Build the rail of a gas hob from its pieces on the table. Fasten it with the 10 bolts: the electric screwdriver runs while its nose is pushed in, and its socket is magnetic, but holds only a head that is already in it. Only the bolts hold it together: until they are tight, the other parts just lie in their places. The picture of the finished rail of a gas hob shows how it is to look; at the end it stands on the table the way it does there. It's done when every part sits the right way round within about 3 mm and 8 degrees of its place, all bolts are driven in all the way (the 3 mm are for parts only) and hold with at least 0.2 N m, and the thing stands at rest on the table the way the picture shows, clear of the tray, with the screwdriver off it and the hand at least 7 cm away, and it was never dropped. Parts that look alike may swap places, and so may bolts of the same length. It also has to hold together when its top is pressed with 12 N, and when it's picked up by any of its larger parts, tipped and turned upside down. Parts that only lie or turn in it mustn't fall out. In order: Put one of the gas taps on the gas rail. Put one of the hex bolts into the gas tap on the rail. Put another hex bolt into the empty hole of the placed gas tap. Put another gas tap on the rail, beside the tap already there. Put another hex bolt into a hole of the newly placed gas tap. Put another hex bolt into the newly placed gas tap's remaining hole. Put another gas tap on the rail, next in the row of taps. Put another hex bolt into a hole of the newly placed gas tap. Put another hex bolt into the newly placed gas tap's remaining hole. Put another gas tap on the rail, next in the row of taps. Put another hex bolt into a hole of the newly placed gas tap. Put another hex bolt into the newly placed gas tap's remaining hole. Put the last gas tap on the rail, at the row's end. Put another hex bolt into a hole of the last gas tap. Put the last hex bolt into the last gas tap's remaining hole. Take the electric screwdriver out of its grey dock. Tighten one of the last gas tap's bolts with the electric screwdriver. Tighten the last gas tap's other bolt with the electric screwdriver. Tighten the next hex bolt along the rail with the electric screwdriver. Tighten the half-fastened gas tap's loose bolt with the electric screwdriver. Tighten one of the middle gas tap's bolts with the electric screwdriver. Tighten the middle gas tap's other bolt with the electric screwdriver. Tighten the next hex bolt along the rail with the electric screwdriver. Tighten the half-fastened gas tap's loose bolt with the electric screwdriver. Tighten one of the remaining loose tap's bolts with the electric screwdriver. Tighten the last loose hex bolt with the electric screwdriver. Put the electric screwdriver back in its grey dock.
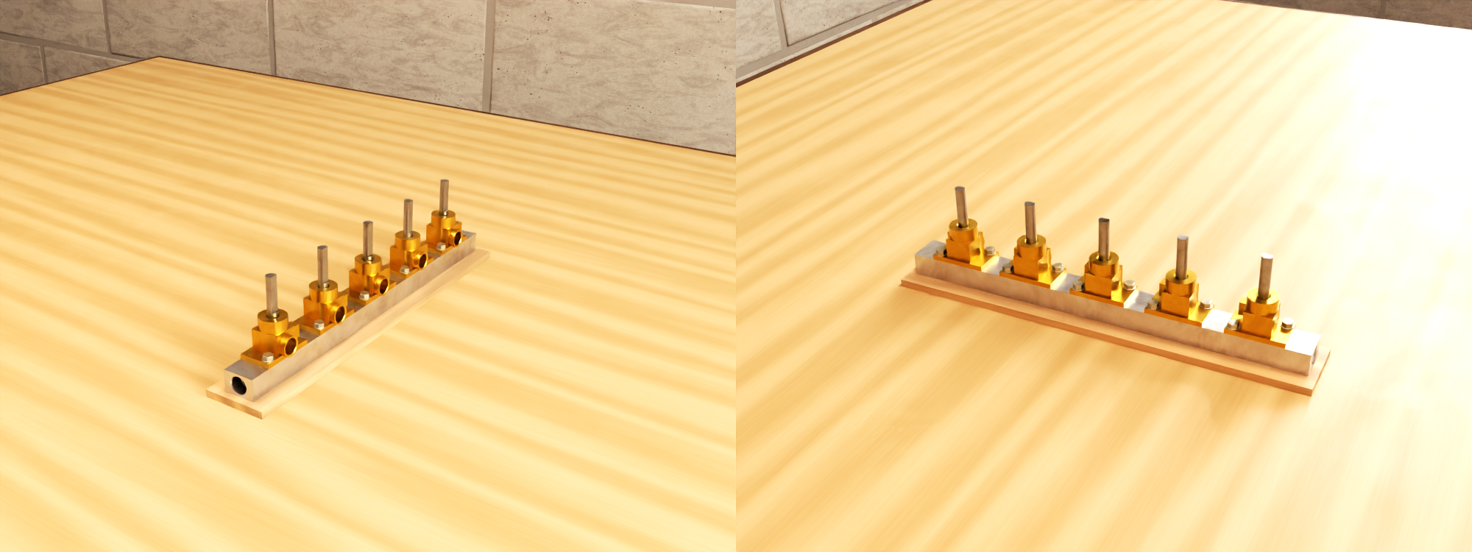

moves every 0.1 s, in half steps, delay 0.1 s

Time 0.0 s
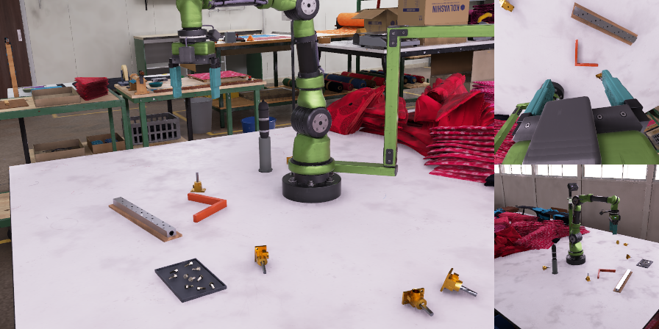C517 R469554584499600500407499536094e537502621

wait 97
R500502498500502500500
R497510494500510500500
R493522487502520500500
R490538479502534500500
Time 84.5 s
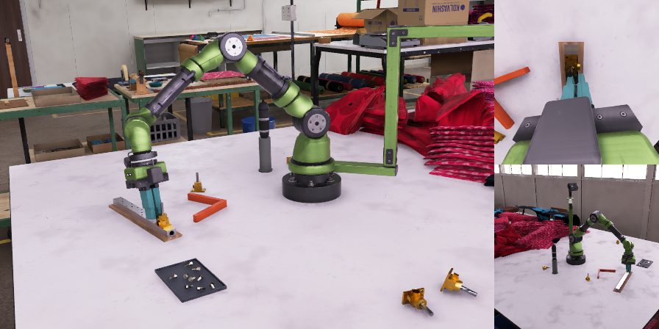C517 R440625565512597481433494426008e489527608

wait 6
R500500500500500500514
R500500500500500500504
hold
R500494500
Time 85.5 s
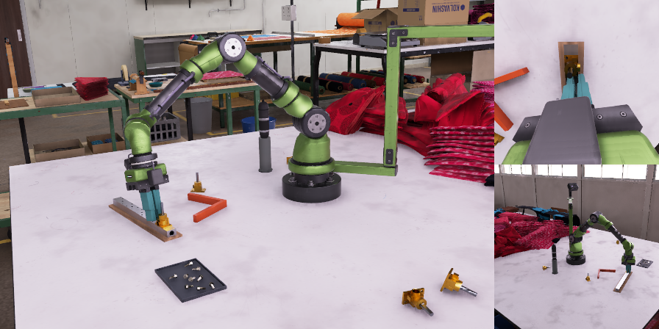C517 R440626565512597481433494426012e489527608

R502486500500500500510
R500476502
R498472504
R496470504
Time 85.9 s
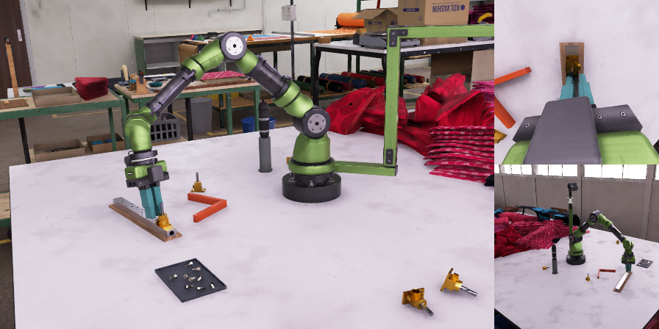C517 R440622565512597481433494426012e490525609

R496476504
R498484502
hold
R500498500
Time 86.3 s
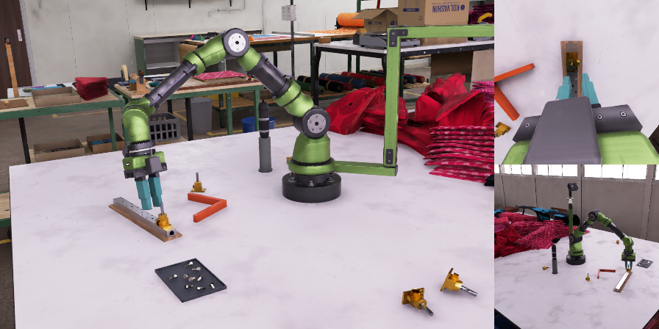C517 R439618566512597481433494426022e491524609

hold
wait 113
R500494500
R500482498
R501470488501496506500
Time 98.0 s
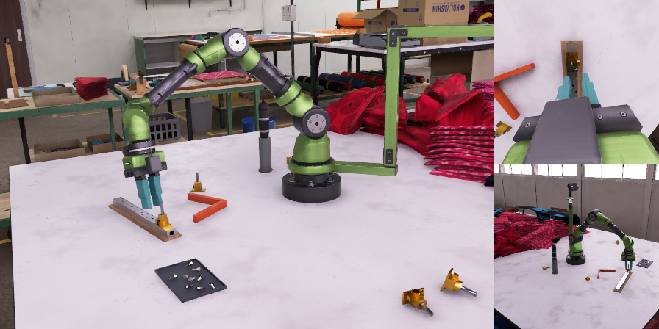C517 R439617566512597481433494426022e492524609

R503460470504488517500
R503456446507478531500
R505462422510466545500
R507472410513460555500
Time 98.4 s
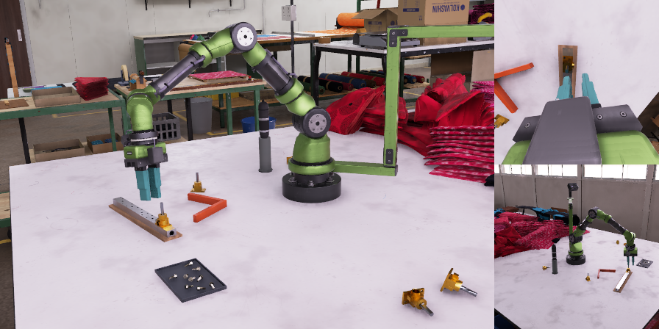C517 R439609557498599485443487419022e500518604

R509482404515460558500
R515492403515460558500
R521504406515460558500
R525516406513462557500
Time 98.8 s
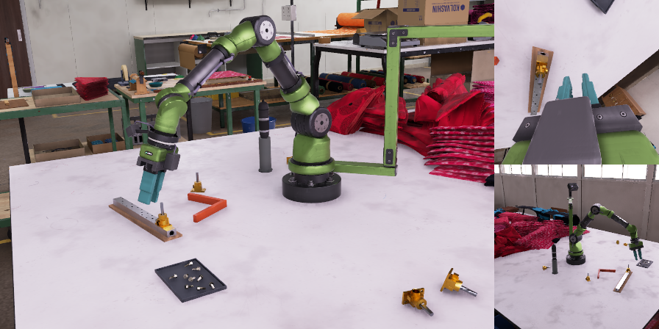C517 R442605537461591489478480405022e512517592

R529528408513466555500e575524409
R533536413513470553500
R534542419511472551500
R535544425510474547500
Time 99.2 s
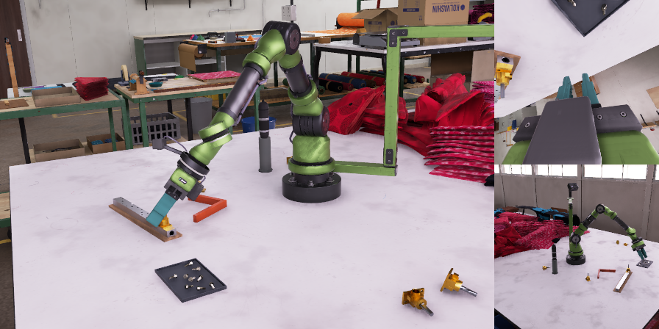C517 R449612517431571484510487401022e529525572

R537544433510478543500
R532540443507484535500
R524538462504490524500
R514534479503494514500
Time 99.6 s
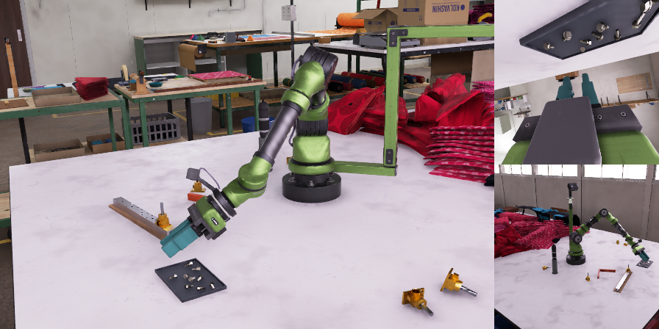C517 R456621504417551476527498404022e544540558

R505530492
R500520498500500502500
R500510500
hold
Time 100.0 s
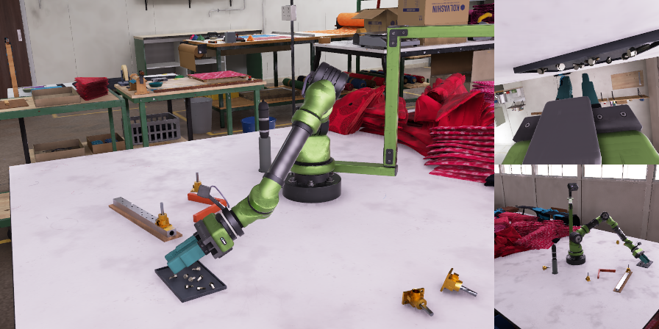C517 R457626502415547475528500404022e546545555

hold
hold
R500500500
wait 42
R500502498
R500508496500498500500
R502512496500496500500
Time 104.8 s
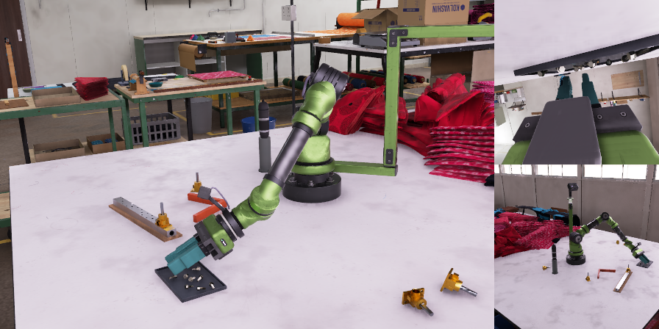C517 R457627502416547475528500404022e546545555

R502510496
R500508498
R500508500
R500508500
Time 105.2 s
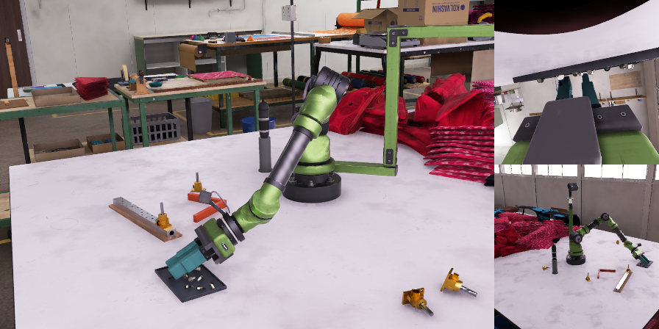C517 R458629501416547474530500405022e546547554

hold
hold
R500500500500500500478
hold
hold
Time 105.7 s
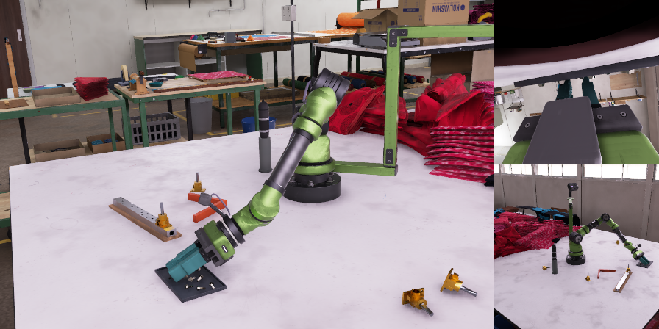C517 R458630501416547474530500405022e546547554

hold
hold
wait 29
R500496500
R500486500
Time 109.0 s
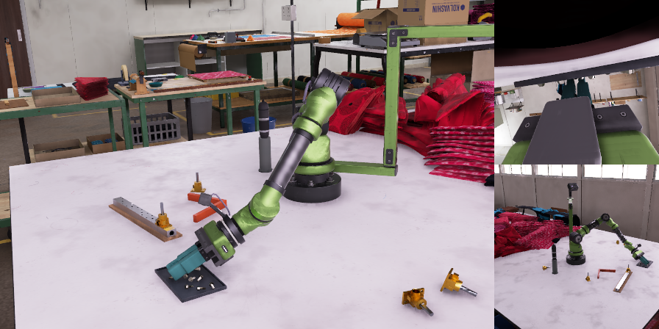C517 R458630501416547474530500405008e546547554

R498470502496502500500
R495452508488508495500
R492442517477520486500
R489450533462534476500
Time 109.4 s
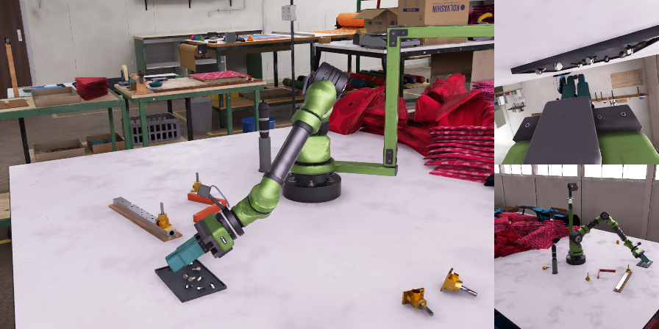C517 R457622502416548474526493404008e545539558

R486464543451544471500
R487470547445550471500
R490472545445554471500
R490474545447556471500
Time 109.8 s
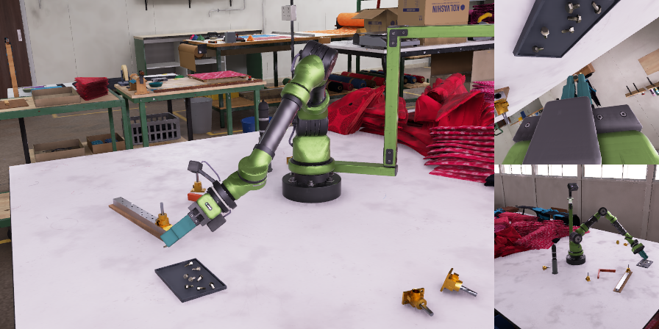C517 R455614511420557482489457411008e539529566

R490478545446556473500
R490480545448558475500
R492482543450560477500
R492484545450562477500
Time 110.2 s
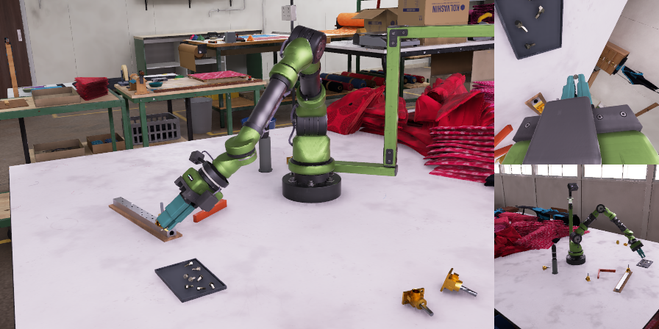C517 R452609521427567490447434447008e534522574

R494488544452562479500
R494490542454564479500
R496492542456566482500
R498496542458566482500
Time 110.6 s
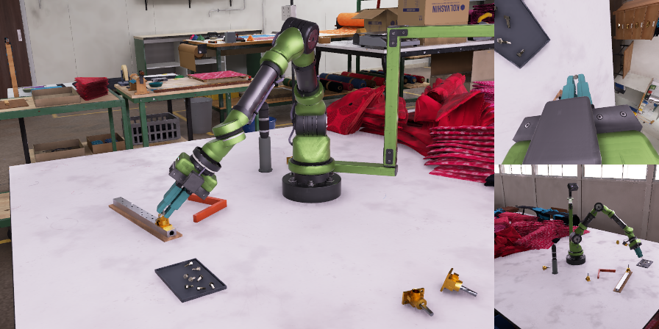C517 R451606530435576497424435503008e531518579

R500500542459568484500
R498504542459570486500
R498508542461570486500
R498512540463570486500
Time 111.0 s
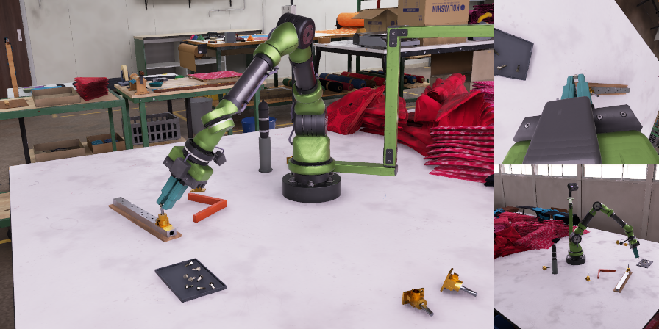C517 R451607539444583503434453559008e529516582

R500514540465572487500
R502516540467574489500
R502516540469574489500
R504520541473576491500
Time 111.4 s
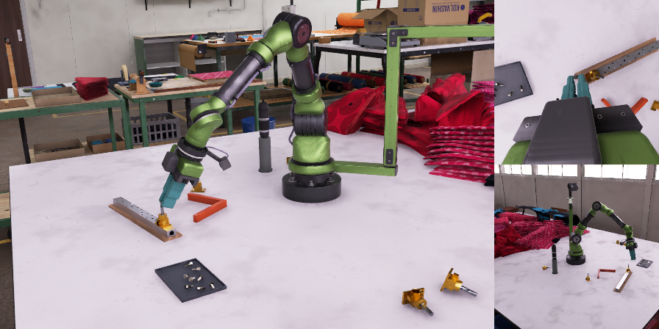C517 R451610548456589508473478594008e527516583

R504520539475574492500
R505520535479568492500
R503520528482556494500
R502526520488540497500
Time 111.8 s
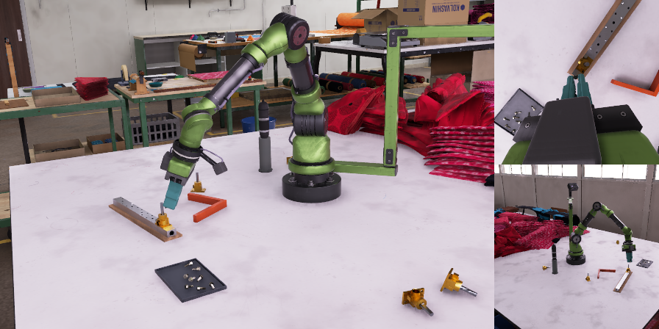C517 R452614556467594512524496597008e526517582

R501532512492524497500
R499532506
R500524502
R500512500
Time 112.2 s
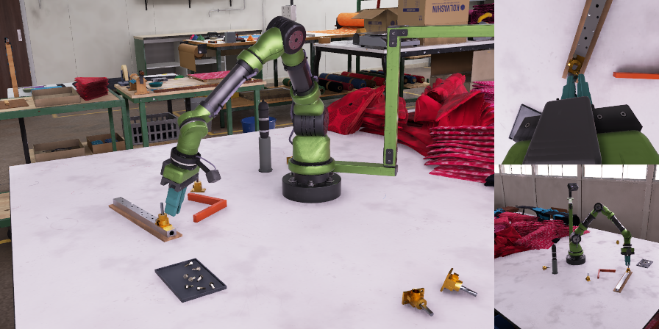C517 R452620558470595512538500592008e523519580

hold
hold
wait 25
R500504500
R502512500500502500500
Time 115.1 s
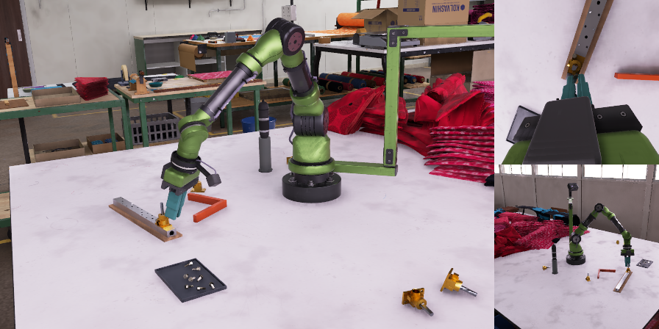C517 R452621558470595512538500593008e523520580

R502520500
R502518500
R500510500
R500506500
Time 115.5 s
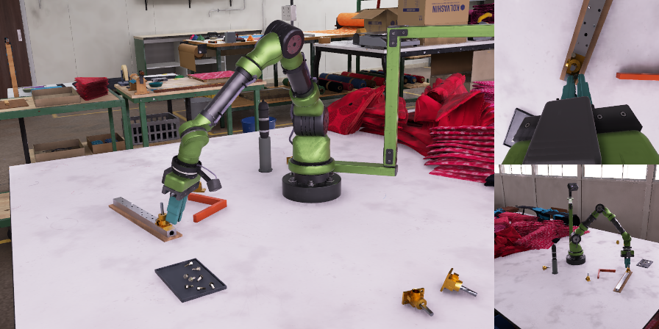C517 R452625558470595512539500592008e523521578

R498506500
R498506500
R498506498
hold
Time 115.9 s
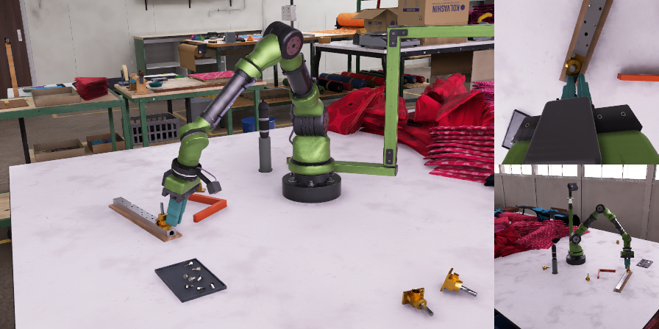C517 R452626558470595512539500592008e522522577

hold
hold
hold
hold
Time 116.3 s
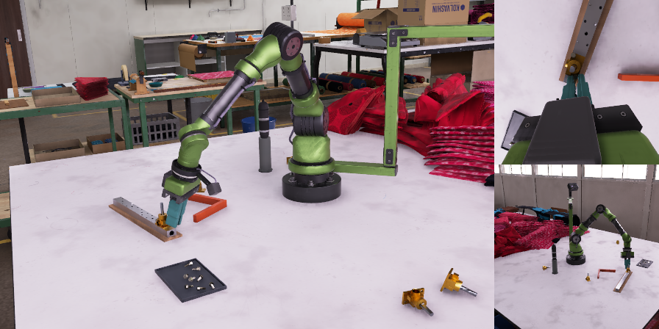C517 R452626558470595513539500592008e522522577

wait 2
R500500500500500502514
R500500500500500502504
R500498500
R500492500
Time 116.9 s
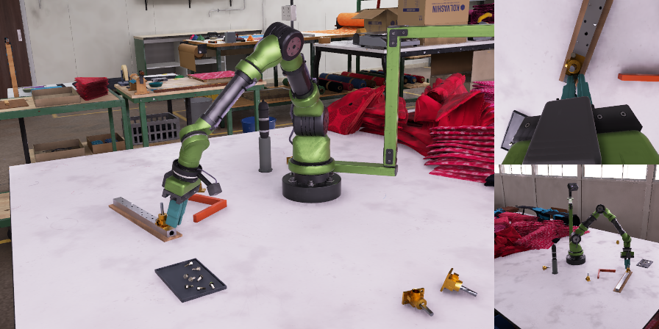C517 R452626558470594513539500592021e522522577

R500482500
R502474498500500500510
R504470498
R504472498
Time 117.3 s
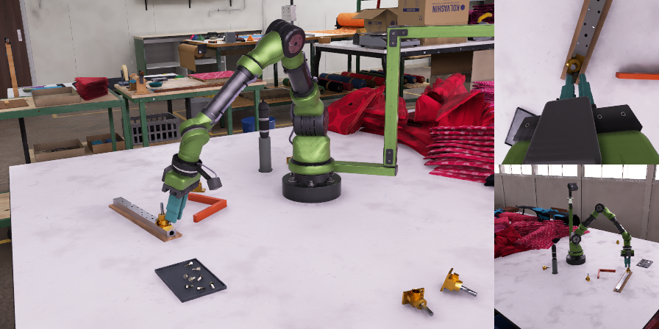C517 R452621558469594513539500592021e524519579

R506478499
hold
R502496500
R500500502
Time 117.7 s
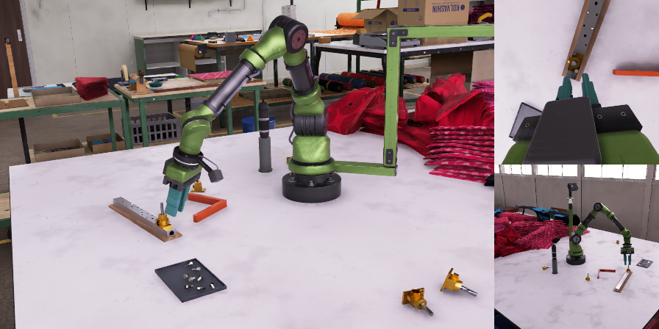C517 R453618558469594513539500592022e525518581

hold
hold
hold
hold
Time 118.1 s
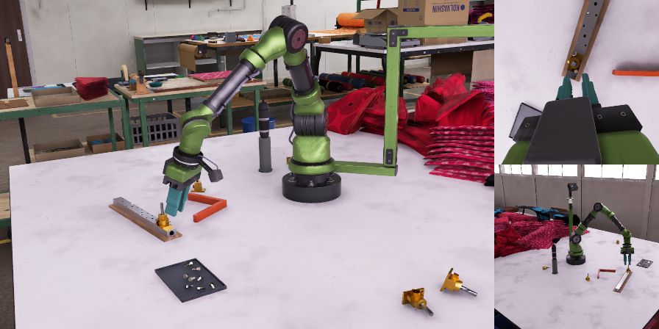C517 R453618558469594513539500592022e525518581

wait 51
R500492500
R500480500
R506470482500492498500
R514466461500480498500
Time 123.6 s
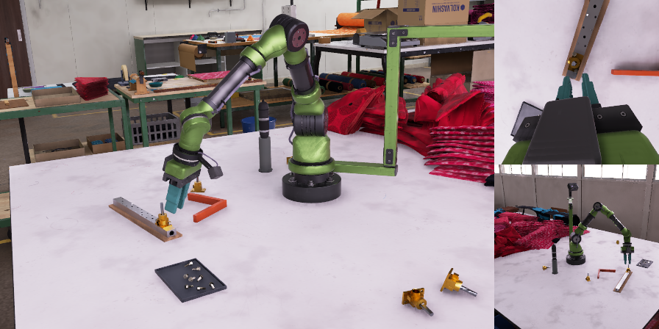C517 R453615556470595512537500593022e526517582

R526472436500468496500
R538480417500458496500
R547484408500454496500
R551486406500452496518
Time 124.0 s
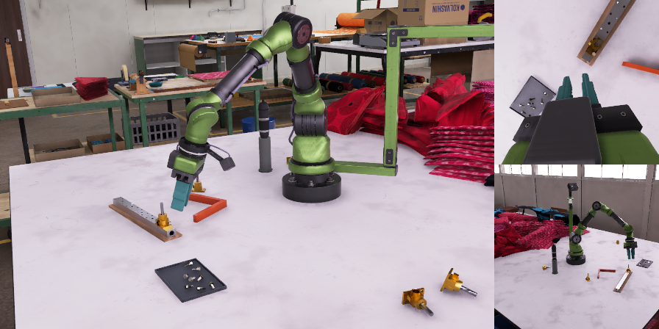C517 R461610540470595504509499600022e529516582

R557488407500452496500
R561488409500454496500
R565490414500454496500
R570494416500454498500
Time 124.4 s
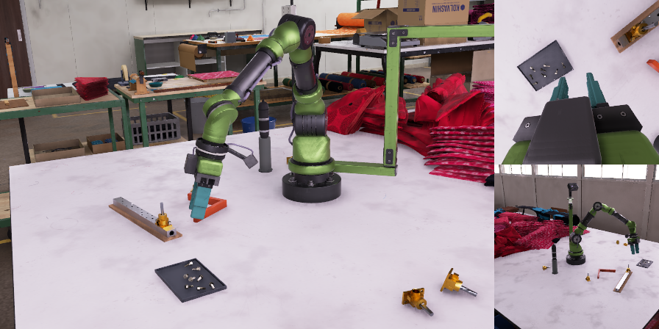C517 R474607521473596495475498597040e531517580

R574496421500456498500
R576496425500456498500
R579496429500456498500
R585500434500456498500
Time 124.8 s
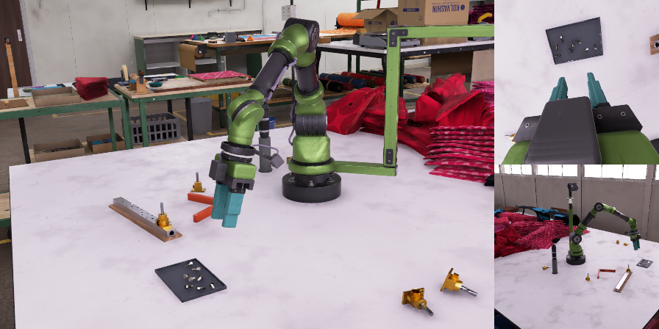C517 R490606505477596487445498583040e534519577

R588500438500456498500
R590502438500456498500
R590502442500458498500
R592504447500458498500
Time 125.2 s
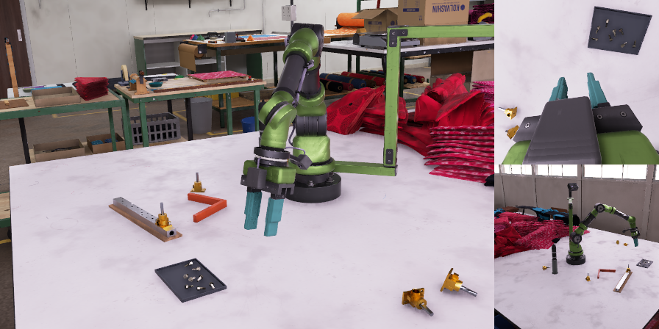C517 R509606492483597481421498561040e537522573

R593504453500458498500
R597506457498458498500
R600506461498460498500
R604508464498460500500
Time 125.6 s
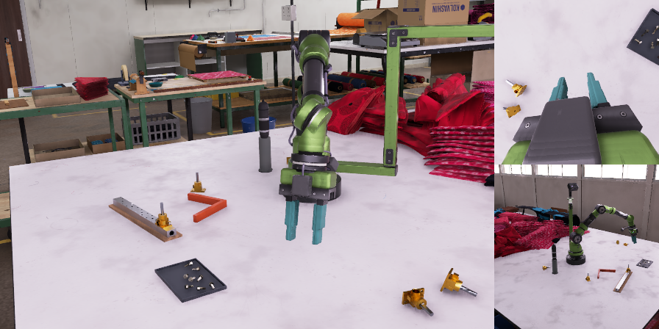C517 R530607482491597477406499534040e541526569

R606510468500460500500
R605510474500460498500
R603508478498462498500
R602508482498462500500
